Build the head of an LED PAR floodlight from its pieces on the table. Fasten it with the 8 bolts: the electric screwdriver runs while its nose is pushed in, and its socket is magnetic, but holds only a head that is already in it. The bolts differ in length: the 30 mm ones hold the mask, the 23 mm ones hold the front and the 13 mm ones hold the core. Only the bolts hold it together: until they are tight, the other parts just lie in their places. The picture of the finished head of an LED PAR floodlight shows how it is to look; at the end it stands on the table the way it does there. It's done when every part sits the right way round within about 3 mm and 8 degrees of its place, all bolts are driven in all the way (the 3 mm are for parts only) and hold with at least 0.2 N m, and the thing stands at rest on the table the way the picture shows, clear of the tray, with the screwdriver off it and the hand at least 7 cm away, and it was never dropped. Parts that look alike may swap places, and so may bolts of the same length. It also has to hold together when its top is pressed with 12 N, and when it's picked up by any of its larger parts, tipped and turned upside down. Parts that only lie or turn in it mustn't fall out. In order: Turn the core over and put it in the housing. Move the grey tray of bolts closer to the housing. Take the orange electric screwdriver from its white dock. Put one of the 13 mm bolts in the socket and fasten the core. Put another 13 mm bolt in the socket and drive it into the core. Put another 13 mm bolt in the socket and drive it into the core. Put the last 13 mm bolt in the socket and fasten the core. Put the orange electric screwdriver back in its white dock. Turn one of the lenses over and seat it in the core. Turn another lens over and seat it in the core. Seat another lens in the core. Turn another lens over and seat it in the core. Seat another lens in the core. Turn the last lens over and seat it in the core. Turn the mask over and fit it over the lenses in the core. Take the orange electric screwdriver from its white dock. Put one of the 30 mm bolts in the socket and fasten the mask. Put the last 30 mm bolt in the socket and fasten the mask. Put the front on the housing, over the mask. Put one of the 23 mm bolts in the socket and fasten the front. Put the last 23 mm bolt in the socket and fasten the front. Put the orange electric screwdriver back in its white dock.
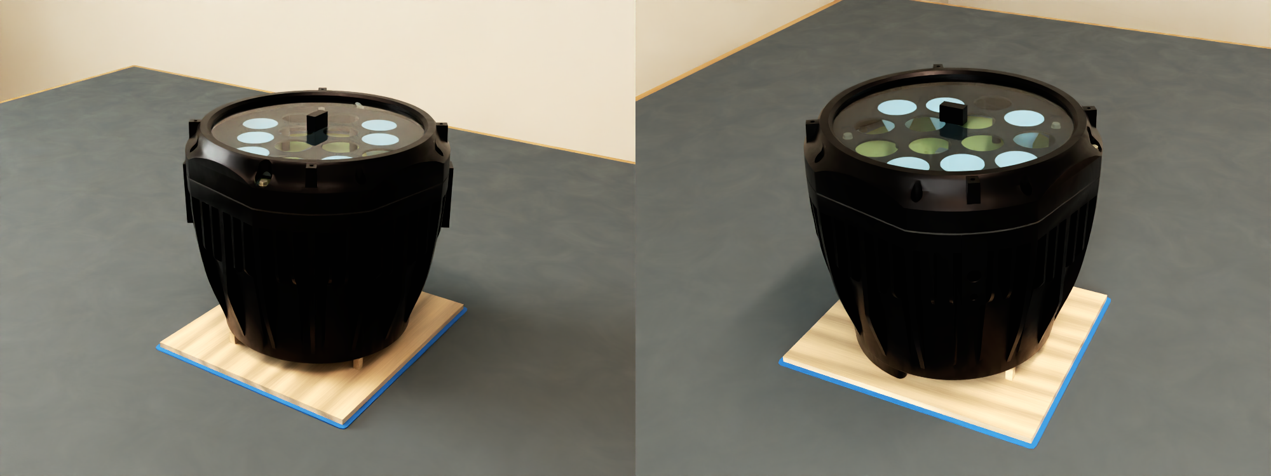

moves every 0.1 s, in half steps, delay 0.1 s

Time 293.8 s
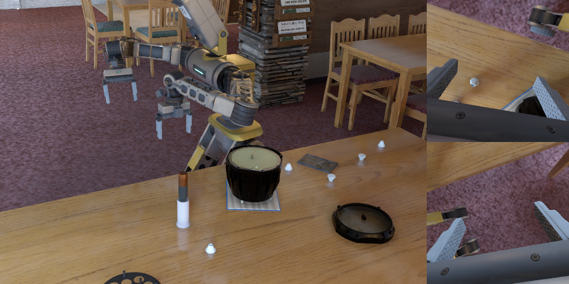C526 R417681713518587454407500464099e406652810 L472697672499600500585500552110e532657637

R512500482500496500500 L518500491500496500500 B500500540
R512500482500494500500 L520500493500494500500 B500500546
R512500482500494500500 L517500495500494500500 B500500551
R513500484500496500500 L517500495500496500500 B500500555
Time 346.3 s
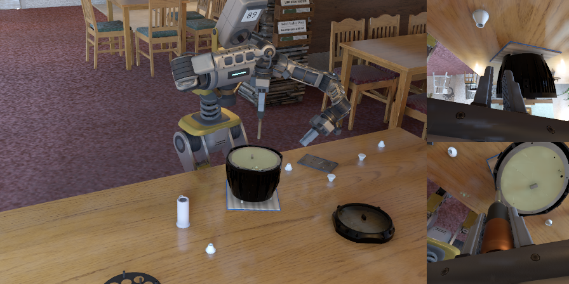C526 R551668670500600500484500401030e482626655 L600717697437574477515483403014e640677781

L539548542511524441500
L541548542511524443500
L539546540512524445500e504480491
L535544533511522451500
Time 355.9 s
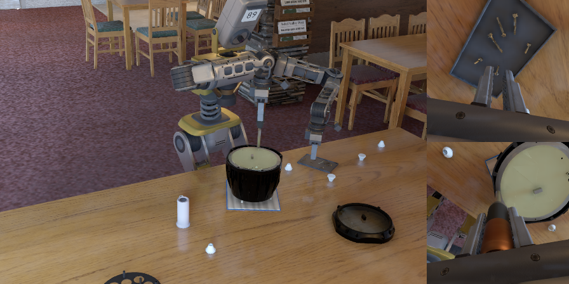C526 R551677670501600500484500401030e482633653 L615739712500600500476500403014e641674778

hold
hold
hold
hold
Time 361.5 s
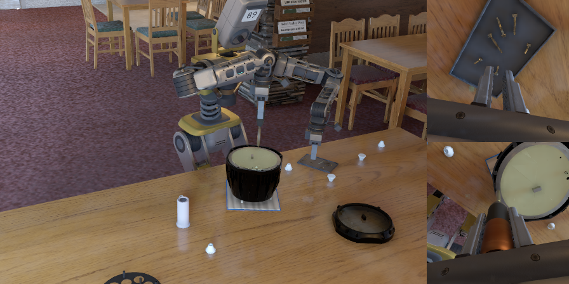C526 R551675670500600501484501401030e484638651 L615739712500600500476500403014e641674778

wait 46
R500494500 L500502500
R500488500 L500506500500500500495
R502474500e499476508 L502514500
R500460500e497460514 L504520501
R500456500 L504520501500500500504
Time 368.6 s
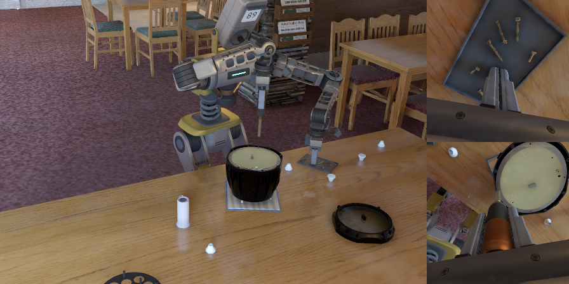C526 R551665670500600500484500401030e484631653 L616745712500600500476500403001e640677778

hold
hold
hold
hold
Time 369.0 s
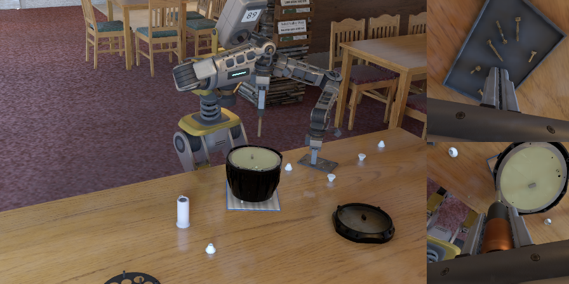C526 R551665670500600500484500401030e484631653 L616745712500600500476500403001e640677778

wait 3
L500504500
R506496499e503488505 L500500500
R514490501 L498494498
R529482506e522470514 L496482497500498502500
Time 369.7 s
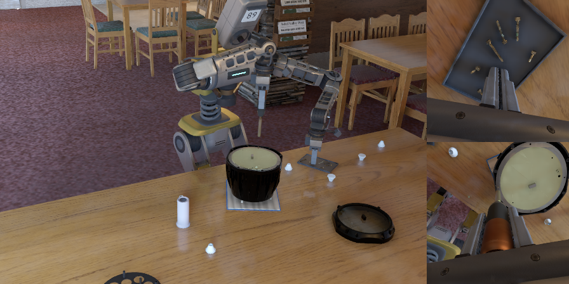C526 R552665670500600500484500401030e484631654 L616745712500600500476500403002e640677778

R543474508 L495470495499496506500
R559464509 L486460487497492516500
R572458509 L476454477495488526500
R573460510e566462539 L464450467493482537500
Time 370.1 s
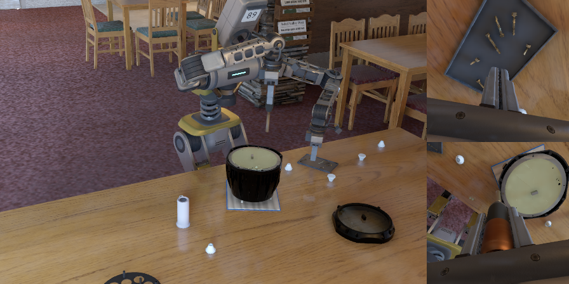C526 R563659671500600501484501401030e497624659 L613738710492600499481497402002e641675778

R566466508e557460543 L453448459491478547500
R554476506 L448448454490476553500
R540488503 L444448449487472557500
R524496502 L443448447487470559500
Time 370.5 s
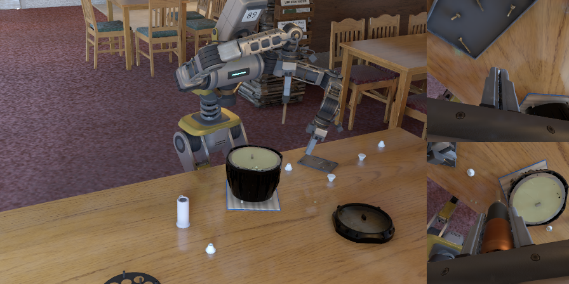C526 R575653673500600501484501401030e506619665 L604728702463593490497488401002e640676778

R510502502 L443446447489472559500e494522499
L445444445489472559500
L448444443487472559500
L450444444487472557500
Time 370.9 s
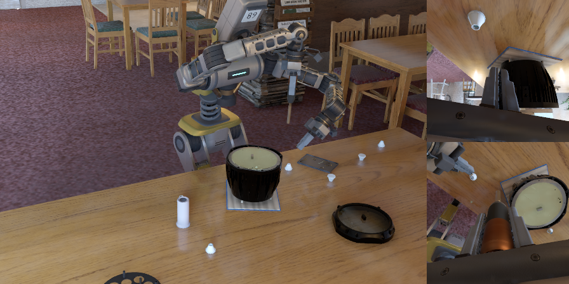C526 R578653673500600500484500401030e510619667 L592717690432567472525485404002e639681777

L451444446489472557500
L458444453490474553500
L465446461492476545500
L473454471492482533500
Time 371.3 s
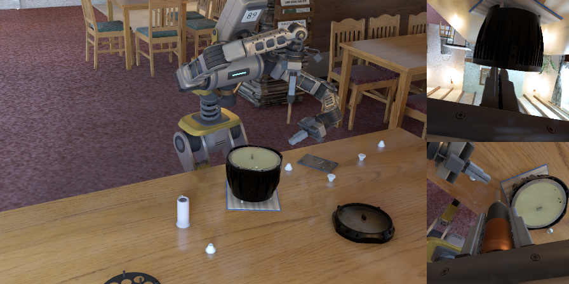C526 R578653673500600500484500401030e509619667 L581703678418529450551495414002e634692777

L482464478494488523500
L490476488497494514500
L497484495499498506500
hold
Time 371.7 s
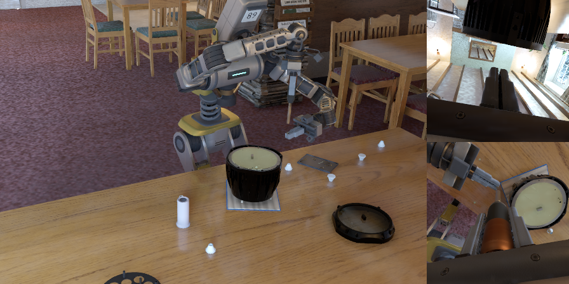C526 R578653673500600500484500401030e509619667 L578696674419515443558500418002e632695776

L500496500
hold
hold
hold
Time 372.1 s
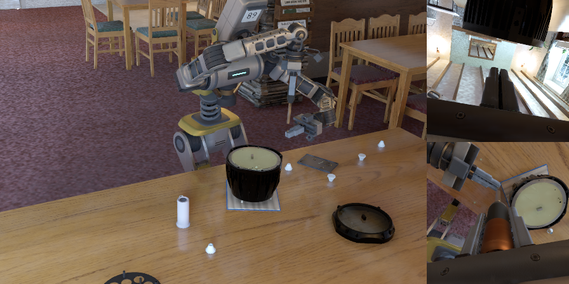C526 R578653673500600500484500401030e509619667 L578695673419514443558500418002e632695776

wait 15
L500500500500500500509
hold
hold
hold
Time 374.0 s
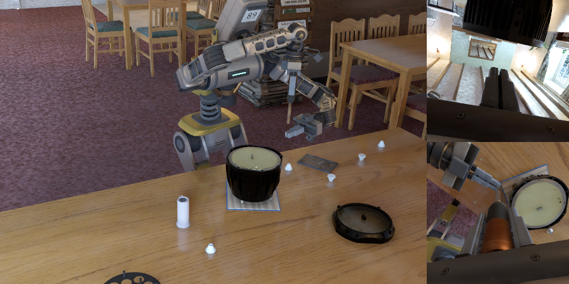C526 R578653673500600500484500401030e509619667 L578695673419514443558500418002e632695776

L500500500500500500509
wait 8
R500502502
R500514500e494496497
R502534500e493498495
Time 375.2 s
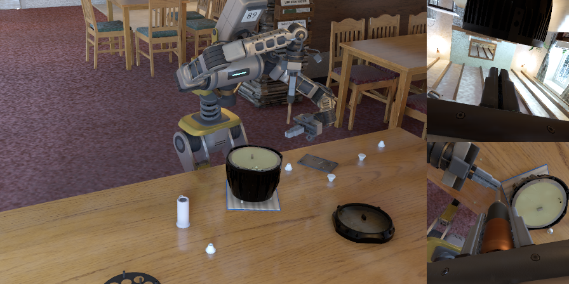C526 R578653673500600500484500401030e509619666 L578695673419514443558500418003e632695776

R502540500
R500526500e494504497
hold
R500498500
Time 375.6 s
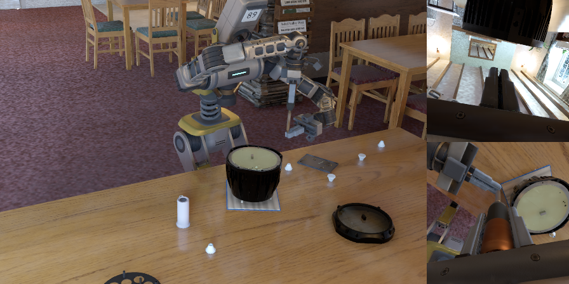C526 R578660673500600500484500401030e508620665 L578695673419514443558500418003e632695776

hold
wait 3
R500500502
R500504500
R500506500
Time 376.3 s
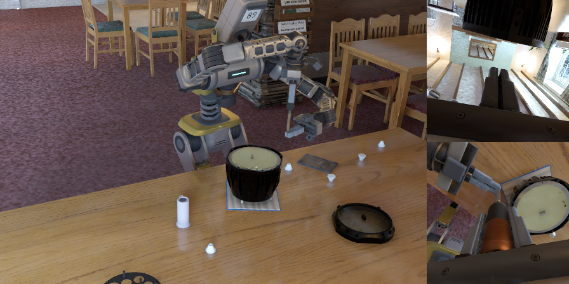C526 R579660673500600500484500401030e508620665 L578695673419514443558500418003e632695776

R500506500
R500504500
R500504500500504500500
R498504500500508500500
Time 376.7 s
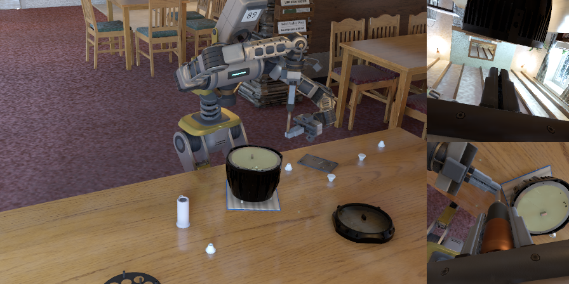C526 R579661673500600500484500401030e508620665 L578696674419515443558500418003e632695776

R498502500500520500500
R498500500500534500500
R500500500500542500500
R500500500500548500500e499488508
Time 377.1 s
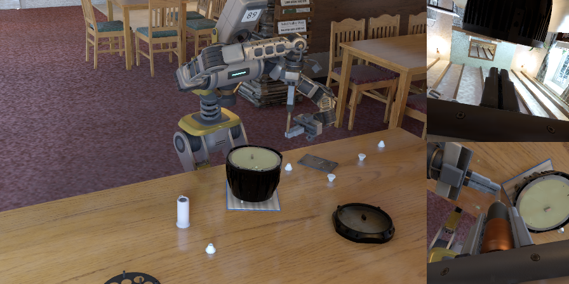C526 R578662673500600501469501405030e508620665 L578695673419514443558500418002e632695776

R500500502500550500500
R500500502500550500500
R500500502500550500500
R500500500502550500500e499488508
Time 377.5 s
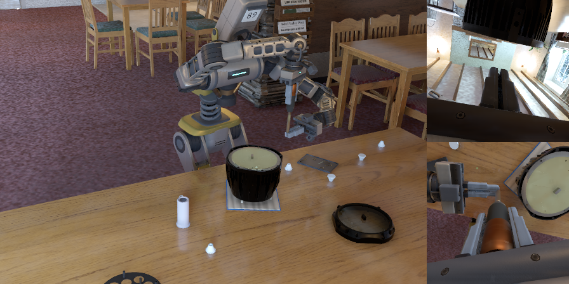C526 R578662673500600500437500422030e507617666 L578695674419514443558500418003e632695776

R500500500502550500500
R500498500500550500500
R500500502500550500500
R500500502500550500500
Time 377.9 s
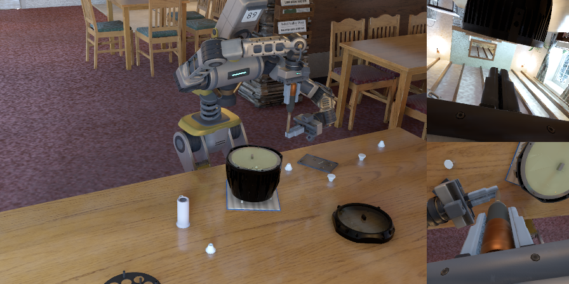C526 R578662673500600500413500451030e507615668 L578695674419514443558500418002e632695776

R500498502500550500500e497486507
R500500500502550498500
R500500500502550498500
R500500500500550500500 L498500500
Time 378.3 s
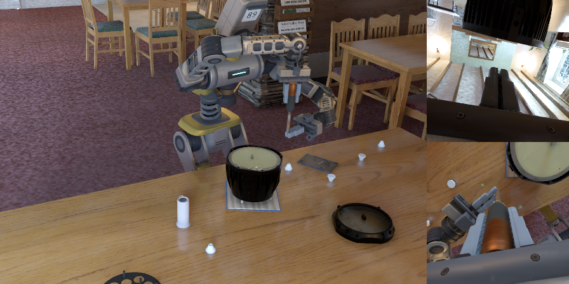C526 R578662673500600500401500487030e506613669 L578695674419514443558500418003e632694776

R500498502500544500500e498488512
R500498502500534498500
R500498500500520498500
hold
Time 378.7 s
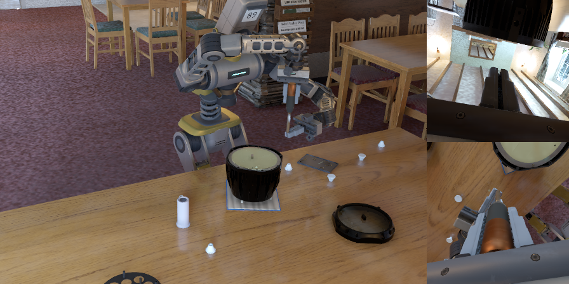C526 R578662673500600500402501521030e506611671 L578695674419514443558500418002e632695776

hold
R500498500500500500500
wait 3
L500500500500500500514
L500500500500500500508
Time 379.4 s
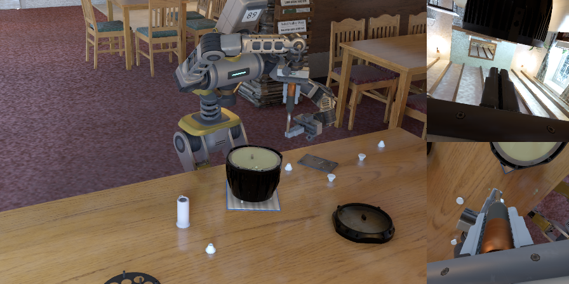C526 R578662673500600500403500523030e506611671 L578695673419514443558500418002e632695776

hold
hold
hold
hold
hold
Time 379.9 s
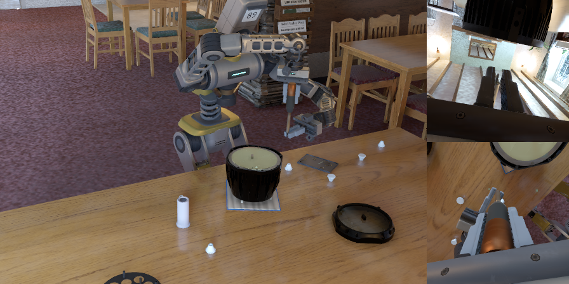C526 R578662673500600500403500523030e506611671 L578695673419514443558500418010e632695776

hold
hold
hold
hold
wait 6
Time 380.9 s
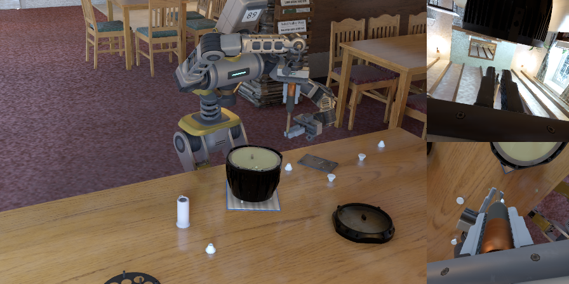C526 R578662673500600500403500523030e506611671 L578695673419514443558500418010e632695776

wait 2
R500494500
R500490500 L502500500
R498486498500502500500 L507498503
R494486491500506500500 L515498509
R484486479500512500500 L519496516
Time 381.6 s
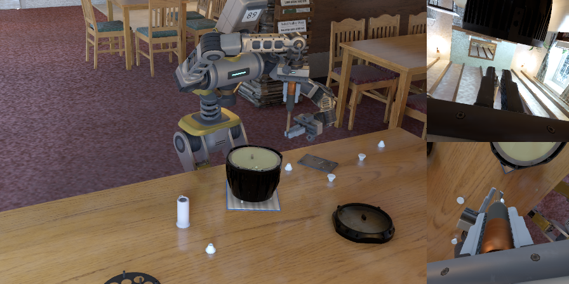C526 R578660673500600500403500523030e506611671 L578695674419514443558500418010e633695776

R472492464500518500500 L523496519497502495504
R459498448500526500500e460498486 L527500521492504490500
R447504433500534500500 L524504523486508485500
R439508425500540500500 L522506522478512476500
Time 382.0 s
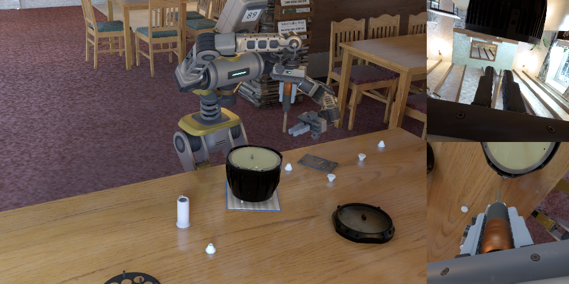C526 R572659665500600500407500536030e500610669 L583695678419515444557496418014e634694780

R434510420500542500500e443506481 L516510521471516468500
R430510418500544500500 L513516519467520461500
R430510420500544502500 L510520520463522458500
R432510420500544502500 L510518520461524458500e506490501
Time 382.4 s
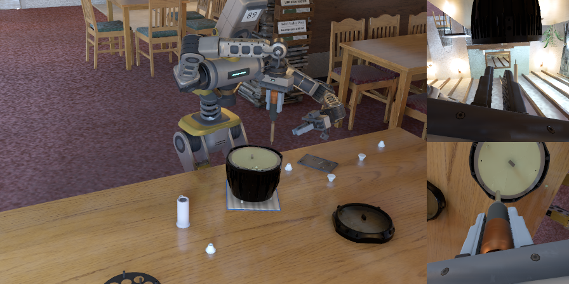C526 R556662646501600500425500567030e485613664 L588698683417524450540463416014e634693782

R439510423500542500500 L512520521461524458500
R447510433498536500500e466522484 L512518521461526458500
R455514447498528502500 L510518520463528458500
R469516462500520502500 L513518519463530460500
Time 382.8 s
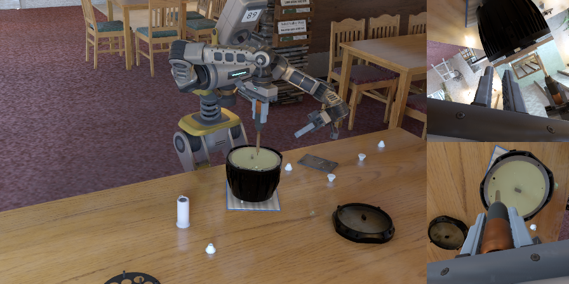C526 R543664631501600500448501585030e477617661 L590702687418537457508432427014e635691782

R482514476500514500500 L512520521463532460500
R492510488 L512520521463534460500
R496506497 L510518520462534462500
L511518518464536465500
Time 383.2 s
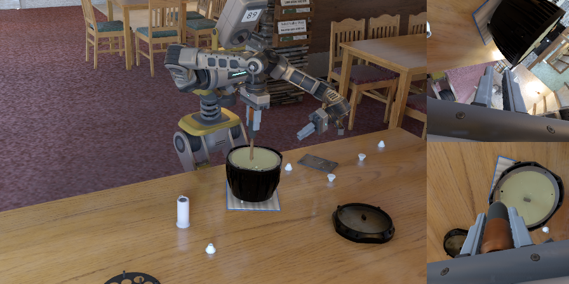C526 R540667626500600500455500589030e476619660 L593705691420548463475418448014e635691782

L513518519464538465500
L513518519464538465500
L513518519466538465500
L515520519468540465500
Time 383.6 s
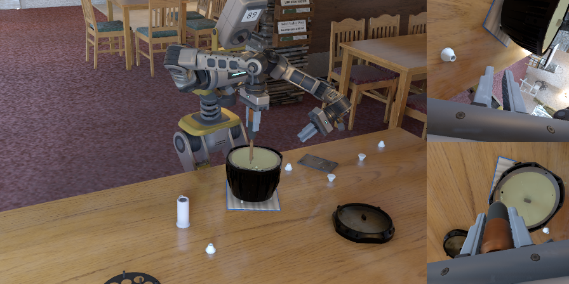C526 R540668626500600500455500589030e476619660 L596710695426560470440421488014e636690783

L515520519468542465500
L514520521469544468500
L514518521469546468500e506488503
L515518519471546470500
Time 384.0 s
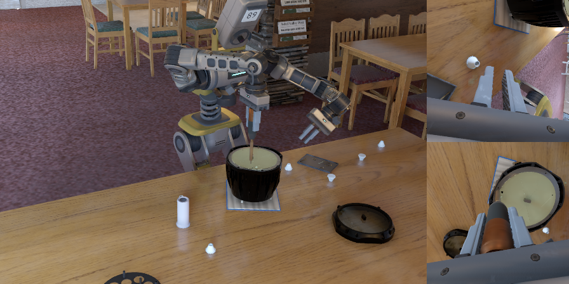C526 R540668626500600500455501589030e476619660 L599714699434572477425440527014e637689783

L515518519473548471500
L515518519473550471500
L515518519475550471500
L514518521477550471500
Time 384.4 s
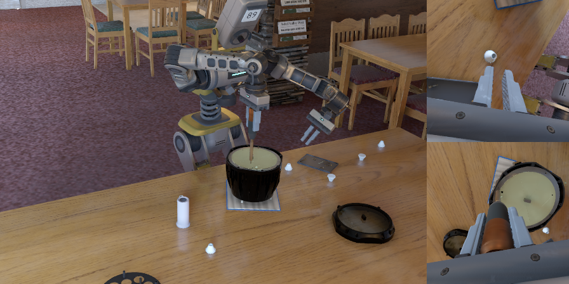C526 R540668626500600500455501589030e476619660 L602717703443580482429462560014e637688783

L514518521477552473500
L517518519479552474500
L517518519480554474500
L517518519482554474500
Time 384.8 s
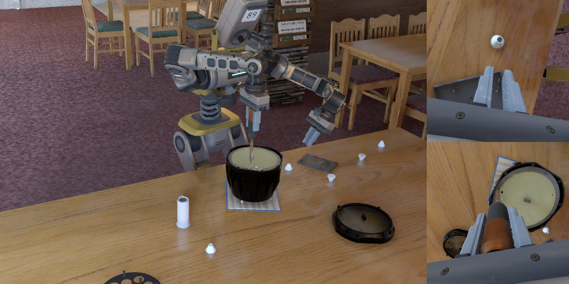C526 R540668626500600500455501589030e476619660 L605721707454588488453488587014e637687785

L516518521484554475500
L516516521486556475500
L517516519488558477500
L517516517490558478500
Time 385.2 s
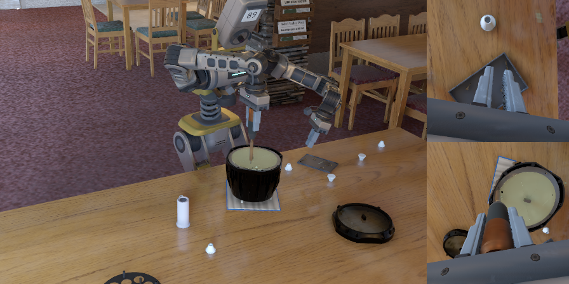C526 R540668626500600500455501589030e476619660 L608725712467594493492505600014e638686786

L517516519490558478500
L515516519492558478500
L515518519494558478500
L517518517496558479500
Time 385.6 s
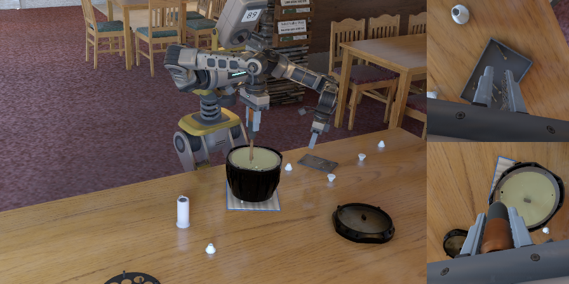C526 R540668626500600500455501589030e476619660 L612729716481598497536510593014e638685787

L517520517497554481500e505488505
L515524515499546484500
L512526512501536486500
L507524507500524492500
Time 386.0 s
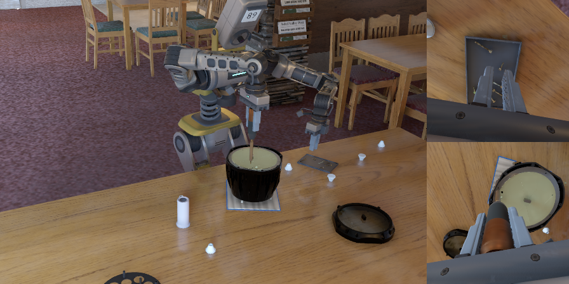C526 R540668626500600500455500589030e476619660 L616734720496600500573503569014e639684789

L503522505499514496500
L502518502500506498500
L500510500500502498500
L500504500
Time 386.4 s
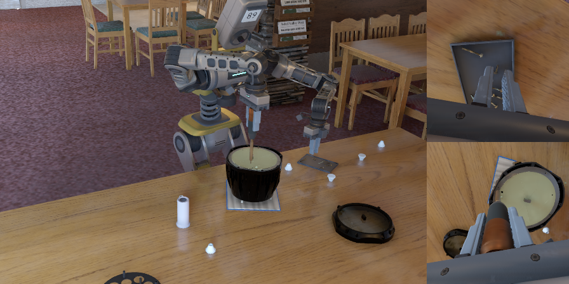C526 R540668626500600500455501589030e476619660 L617738721500600500579500561014e639685789

hold
hold
hold
hold
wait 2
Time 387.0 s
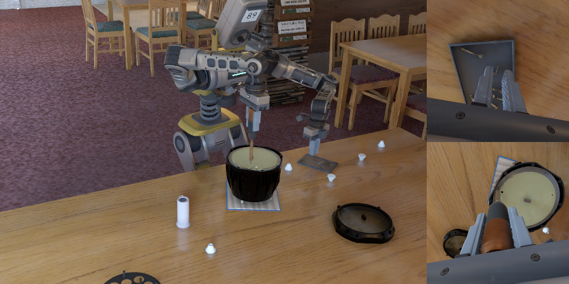C526 R540668626500600500455501589030e476619660 L617739721500600500579500561014e639685789

hold
hold
hold
hold
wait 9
